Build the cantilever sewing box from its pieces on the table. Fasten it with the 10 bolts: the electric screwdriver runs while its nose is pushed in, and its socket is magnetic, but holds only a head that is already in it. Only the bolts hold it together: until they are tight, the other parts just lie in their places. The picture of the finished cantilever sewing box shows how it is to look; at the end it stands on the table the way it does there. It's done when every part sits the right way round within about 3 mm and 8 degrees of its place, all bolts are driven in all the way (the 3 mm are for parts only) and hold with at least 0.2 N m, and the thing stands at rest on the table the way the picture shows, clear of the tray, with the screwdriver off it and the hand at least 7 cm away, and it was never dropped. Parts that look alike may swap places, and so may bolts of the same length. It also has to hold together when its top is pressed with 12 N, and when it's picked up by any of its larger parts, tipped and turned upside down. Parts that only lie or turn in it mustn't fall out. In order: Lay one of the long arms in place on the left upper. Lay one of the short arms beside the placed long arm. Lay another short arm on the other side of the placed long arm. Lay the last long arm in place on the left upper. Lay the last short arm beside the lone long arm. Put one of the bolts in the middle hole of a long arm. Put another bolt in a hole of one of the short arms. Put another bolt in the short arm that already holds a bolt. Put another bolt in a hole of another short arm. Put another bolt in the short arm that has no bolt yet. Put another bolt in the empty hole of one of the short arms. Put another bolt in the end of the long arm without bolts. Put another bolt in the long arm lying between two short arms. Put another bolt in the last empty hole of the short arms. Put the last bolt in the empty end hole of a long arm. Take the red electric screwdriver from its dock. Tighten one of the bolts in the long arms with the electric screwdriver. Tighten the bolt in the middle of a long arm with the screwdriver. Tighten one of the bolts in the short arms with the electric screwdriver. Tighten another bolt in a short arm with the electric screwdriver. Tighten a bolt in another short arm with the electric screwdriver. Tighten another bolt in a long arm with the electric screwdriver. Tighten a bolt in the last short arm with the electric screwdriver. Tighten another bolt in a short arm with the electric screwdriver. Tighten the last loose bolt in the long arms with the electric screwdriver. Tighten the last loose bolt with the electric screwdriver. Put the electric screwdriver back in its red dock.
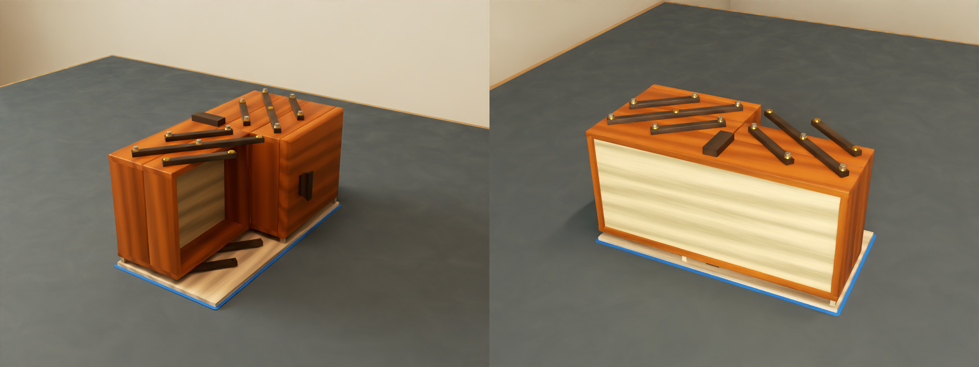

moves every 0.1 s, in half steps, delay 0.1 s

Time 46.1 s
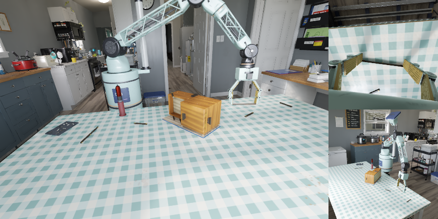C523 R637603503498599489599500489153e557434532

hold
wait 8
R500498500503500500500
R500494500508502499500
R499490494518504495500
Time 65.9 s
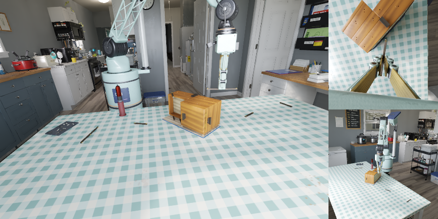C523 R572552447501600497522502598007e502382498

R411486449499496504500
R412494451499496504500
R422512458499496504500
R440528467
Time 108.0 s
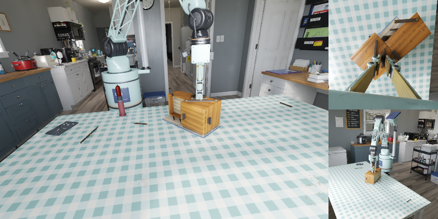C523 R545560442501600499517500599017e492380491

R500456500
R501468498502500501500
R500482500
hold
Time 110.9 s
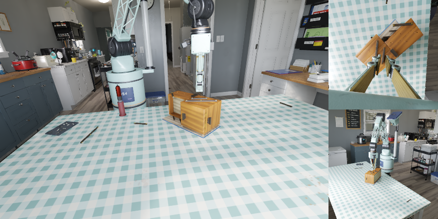C523 R545551441501600500517500599017e493373493

R484500498 B500509500
R482500497 B500509500
R481500499 B500510500
R480500498 B500510500
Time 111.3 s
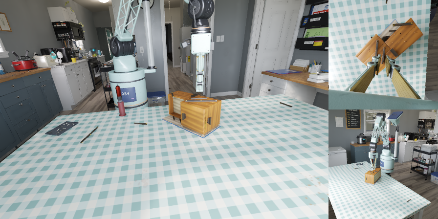C523 R545551441501600500517500599017e495372493

R481500499 B500510500
R480500498 B500510500
R478500497 B500511500
R478500497 B500511500
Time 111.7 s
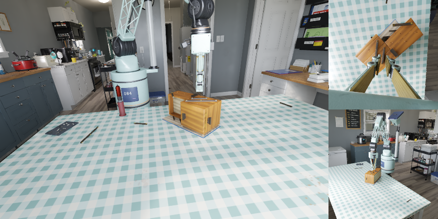C523 R545551441501600500517500599017e497371493

R478500499 B500511500
R476500500 B500512500
R475500497 B501512499
R476500496 B500512499
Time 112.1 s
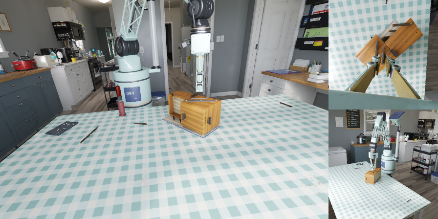C523 R545551441501600500517500599017e499370493

R475500497 B499513500
R474498502 B500513500
R473502496 B501513500
R472500498 B501513500
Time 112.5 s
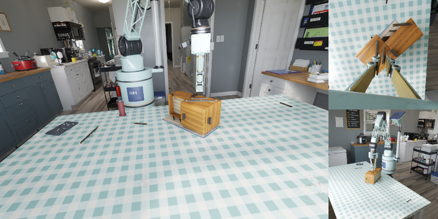C523 R545551441501600500517500599017e502369493

R475500497 B500514500
R472500498 B499515500
R471500496 B500515500
R472500498 B501514500
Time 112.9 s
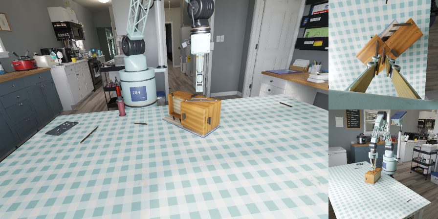C523 R545551441502600500517500599017e505368493

R471500496 B500514500
R471498499 B500515500
R471500496 B500516500
R471502496 B500516500
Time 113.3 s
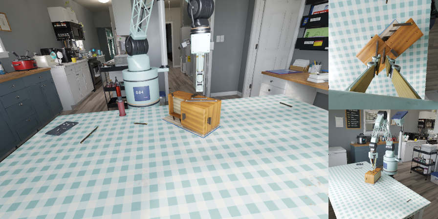C523 R545551441501600500517500599017e508367493

R468500497 B500515500
R468500497 B500515500
R468500500 B500516500
R468500497 B500516500
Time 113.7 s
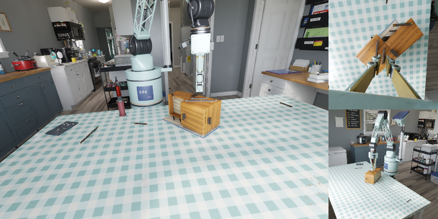C523 R545551441502600500517500599017e511366493

R469500495 B500516500
R468498497 B500517500
R467500499 B500517500
R466500496 B500517500
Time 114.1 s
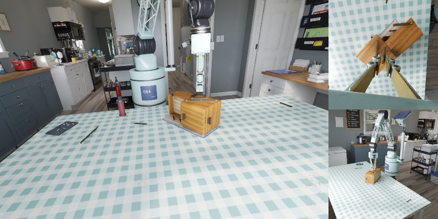C523 R545551441502600500517500599017e514365493

R468500497 B500517499
R468500497 B500517499
R465500497 B500517500
R465500497 B500517500
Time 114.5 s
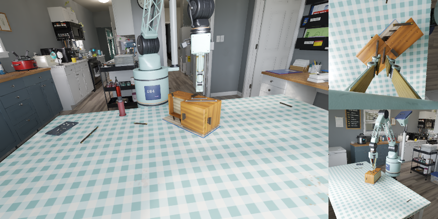C523 R545551441502600500517500598017e517364493

R465500497 B500517500
R466500496 B500517500
R466500496 B500518500
R465500497 B500518500
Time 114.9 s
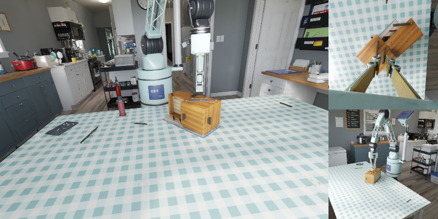C523 R545551441502600500517500598017e520363492

R467500499 B500518500
R465500497 B500517500
R466500496 B500517500
R466500496 B500518500
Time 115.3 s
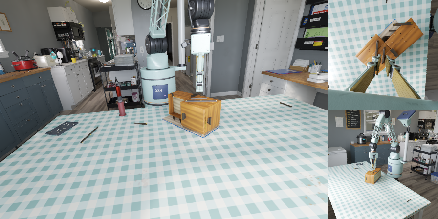C523 R545551441502600500517500598017e523362492

R465500497 B500518500
R465500497 B500518500
R463500496 B500517500
R465500497 B500517500
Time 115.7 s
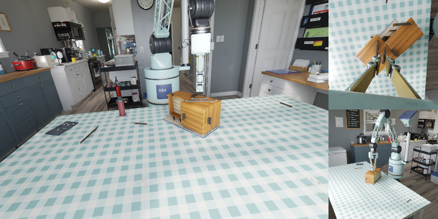C523 R545551441502600500517500598017e526362492

R465500497 B500518500
R465500497 B500518500
R466500496 B500518500
R466500496 B500517500
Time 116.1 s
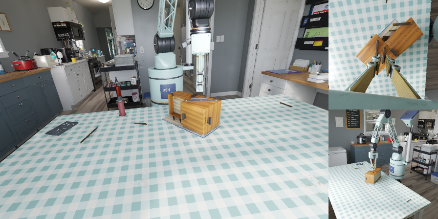C523 R545551441502600500517500598017e529361493

R467500499 B500517499
R465500497 B500517500
R465500497 B500518500
R468500497 B500518500
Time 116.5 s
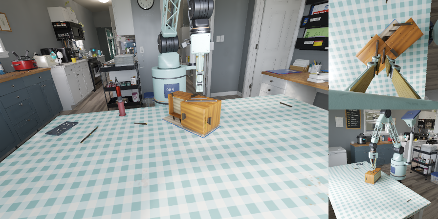C523 R545551441502600500518500598017e532361493

R466500496 B500517500
R465500497 B500516500
R465500497 B500517500
R468500497 B500517500
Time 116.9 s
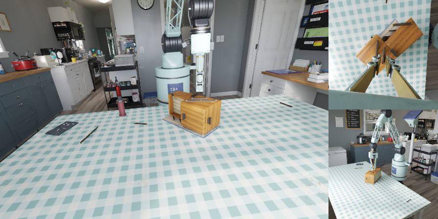C523 R545551441502600500518500598017e535361493

R468500497 B500517500
R468500497 B500516500
R470500498 B500516500
R468500497 B500516500
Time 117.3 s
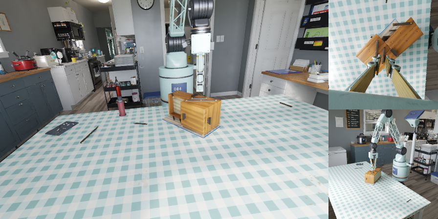C523 R545551441502600500518500598017e538360493

R468500497 B500516499
R468500497 B500516499
R470500498 B500516500
R471500496 B500515500
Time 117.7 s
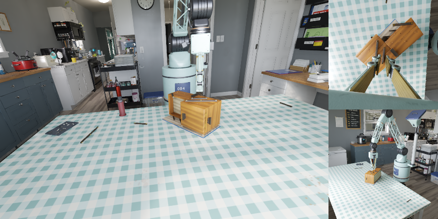C523 R545551441502600500518500598017e541360493

R471500496 B500515500
R470500498 B500515500
R471500499 B500515500
R472500498 B500514500
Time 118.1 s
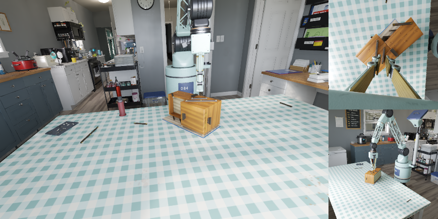C523 R545551441502600500518500598017e543361494

R472500498 B500514500
R472500498 B500514500
R474500499 B500514500
R472500498 B500513500
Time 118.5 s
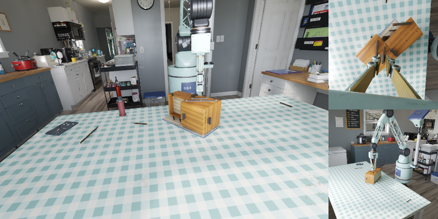C523 R545551441502600500518500598017e546361494

R475500497 B500513500
R475502497 B500513500
R477502498 B500513500
R474500499 B500512500
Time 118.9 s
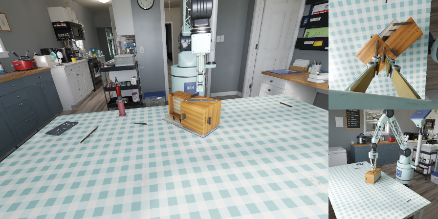C523 R545551441502600500518500598017e548361494

R477498498 B500512500
R477500498 B500512500
R480500498 B500512500
R478500497 B500511500
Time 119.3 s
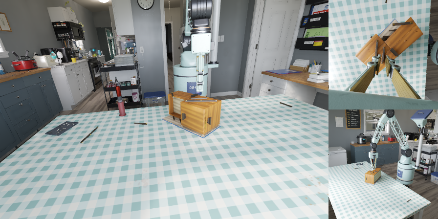C523 R546551441502600500518500598017e550361495

R480500498 B500510500
R480500498 B500510500
R481500499 B500510500
R481500499 B500510500
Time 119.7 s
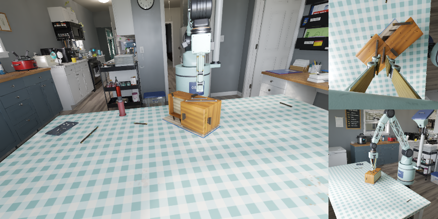C523 R546551441502600500518500598017e552361495

R481500499 B500509500
R481500499 B500509500
R482500497 B500509500
R484500498 B500508500
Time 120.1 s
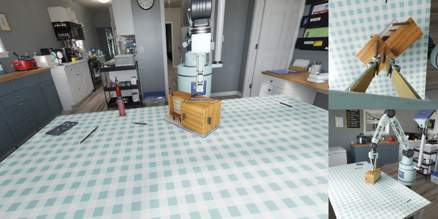C523 R546551441502600500518500598017e553362495

R486500500 B500508500
R486500500 B500507499
R487500498 B500507499
R486500500 B500507500
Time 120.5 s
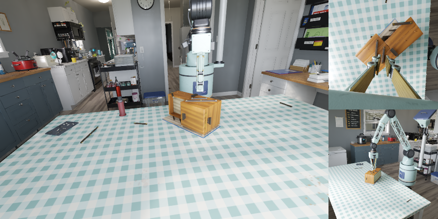C523 R545551442501600500518500598017e554362496

R488500499 B500507500
R490500498 B500506500
R490500498 B500505500
R488500499 B500505500
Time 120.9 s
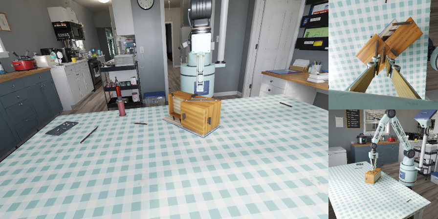C523 R546551442501600500518500598017e556362496

R490500500 B500505500
R491500499 B500504500
R491500499 B500504500
R493500500 B500504500
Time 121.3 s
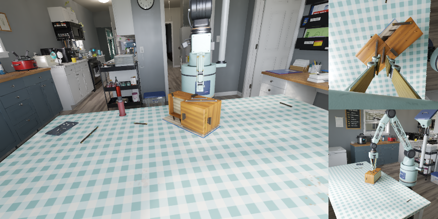C523 R545551442501600500518500598017e556362496

R496500499 B500503500
R496500499 B500502500
R494500498 B500502500
B500502500
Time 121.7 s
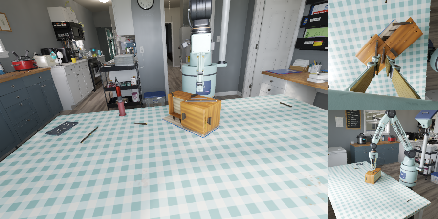C523 R545551441501600500518500598017e557362496

R498500499 B500502500
R497500500
hold
hold
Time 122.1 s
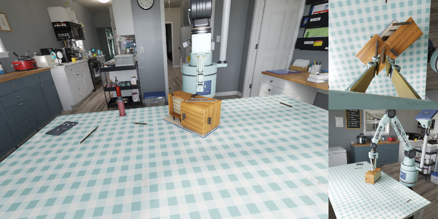C523 R545551441501600500518500598017e557362496

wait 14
R494492501
R483482503
R455478505
R424486507500502500506
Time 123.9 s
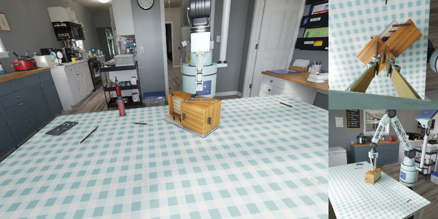C523 R543549442501600499518500598017e555361499

R404498511
R399508512502502501500
R397518511500504503500
R396524512
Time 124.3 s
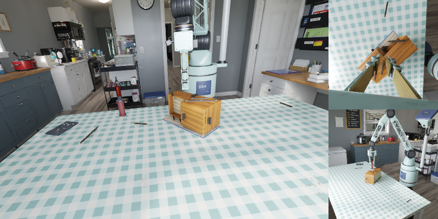C523 R522549444503600499519500598023e541363500

R396526512
R399532512501502506513
R401538511501504506500
R401540511
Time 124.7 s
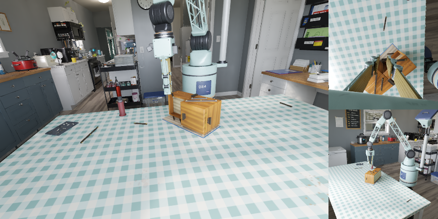C523 R500555446503600499521500598036e526369498

R404544511501502506500
R407550510
R411558508499502504500
R415564509499504504500
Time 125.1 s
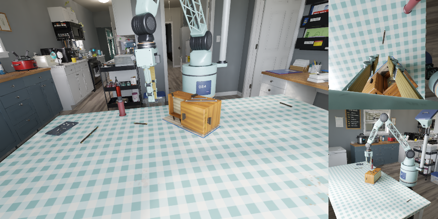C523 R477567449503600500523499597036e510379495

R425574509
R437582507
R456582503498502506500
R477574501
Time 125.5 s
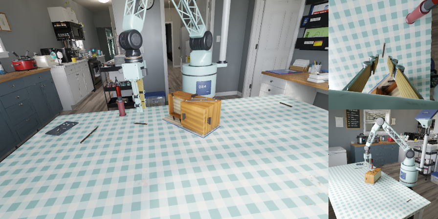C523 R463584450503600500524499597036e495393490

R493554500
R499532502
R502514501
hold
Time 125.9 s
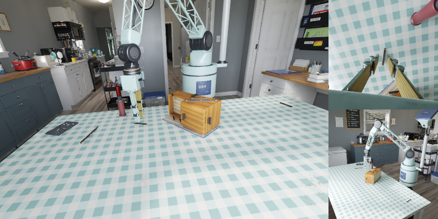C523 R461592451501600500525500597036e492399486

hold
hold
hold
hold
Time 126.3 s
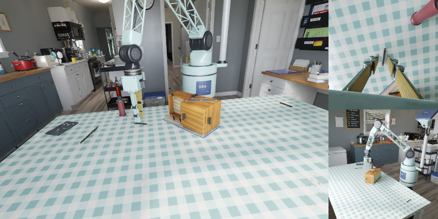C523 R462592450500600499525501597036e492399486

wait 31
R500502500
R502508501
R500516503500500500484
R500524503
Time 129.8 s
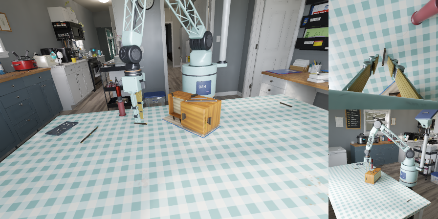C523 R462594451500600499525500597036e492400485

R502526501
R502520501
R500514500
R500510500
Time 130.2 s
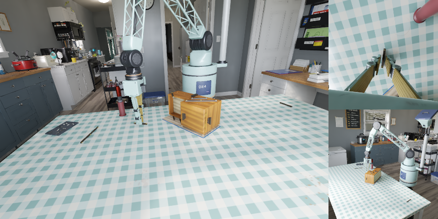C523 R462598451500600499525500597020e490403483

R500506500
R500502500
hold
R500500500500500500479
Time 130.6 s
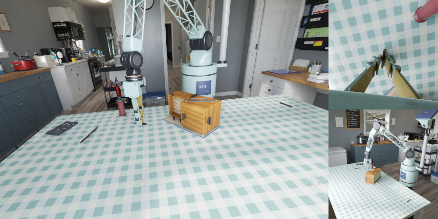C523 R462599451500600499525501597020e489404483

hold
hold
hold
hold
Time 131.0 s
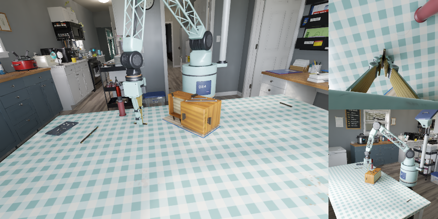C523 R462599451500600499525501597007e489404483

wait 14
R500494500
R500486500
R500476500
R504464498
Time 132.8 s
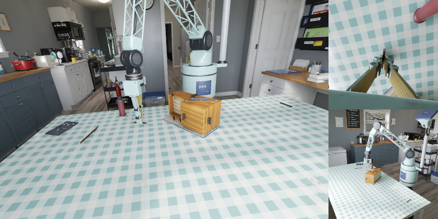C523 R462596451500600499525501597007e491402484

R518448495
R533434491503498500500
R550430484
R565432477
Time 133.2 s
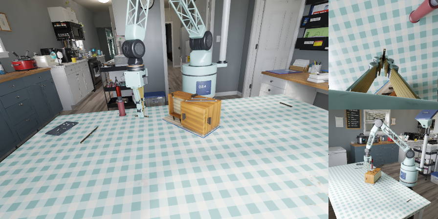C523 R469583449499600499524501597007e500391488

R574434474501498498500
R578436472
R583438473501496496500
R584440474
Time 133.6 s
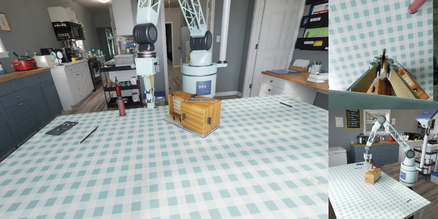C523 R488567442499600500522501597007e517379490

R587444473501498496500
R588448472501498496500
R588450472
R588450472501498496500
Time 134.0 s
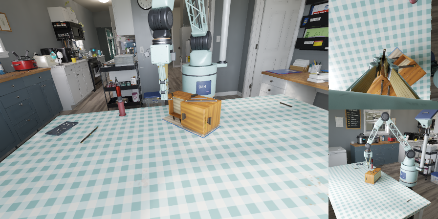C523 R505556437499600500521501598007e533371492

R592454470501496496500
R595462469
R596470468501498496500
R598480469
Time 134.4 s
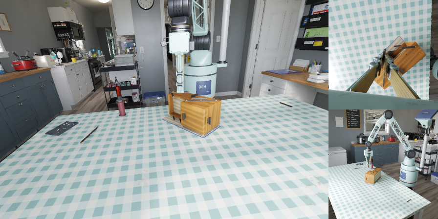C523 R525547430499600500519500598007e548365494

R598498469500498497500
R590520470
R567544478499498494500
R539558486499498494500
